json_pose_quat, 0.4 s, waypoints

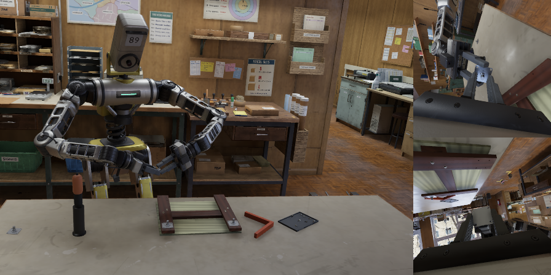R 472 -20 939, 0 90 -43, -100 0 0, 39. L 474 6 945, 1 -91 -41, 0 41 -91, 22. Base. Camera 1821 -637 1515, -81 51 -28, 52 85 6
{"right": {"position": [0.472, -0.020, 0.939], "rotation": [0.380, -0.598, 0.596, 0.377], "gripper": 0.039}, "left": {"position": [0.474, 0.006, 0.945], "rotation": [0.005, -0.001, 0.840, -0.542], "gripper": 0.022}, "base": [0.000, 0.000, 0.000]}

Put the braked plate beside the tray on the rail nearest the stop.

{"right": {"rotation": [0.380, -0.598, 0.597, 0.376], "gripper": 0.029}, "left": {"position": [0.473, 0.007, 0.945], "gripper": 0.000}}
